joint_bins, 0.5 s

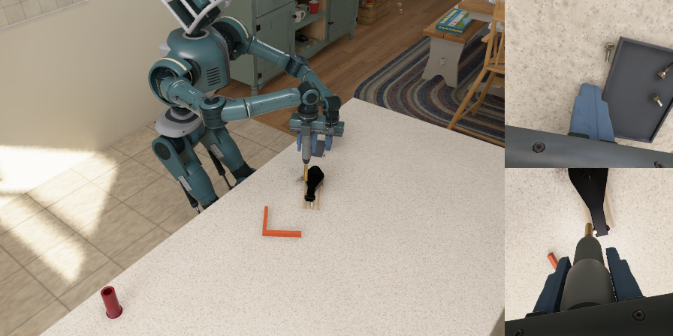R joints 95 32 -87 68 -88 97 -67, 574 -218 239, 0 -1 -100, 97 23 0, 38. L joints 63 20 -73 67 -116 86 -37, 544 123 14, 0 -1 -100, -99 -15 0, 0. Torso joints 368. Base. Camera 1042 -1500 1199, -37 70 -61, 90 44 -4

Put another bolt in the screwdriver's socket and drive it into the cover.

128 128 128 129 128 128 128 65 124 136 127 152 126 131 142 0 128 128 128 128
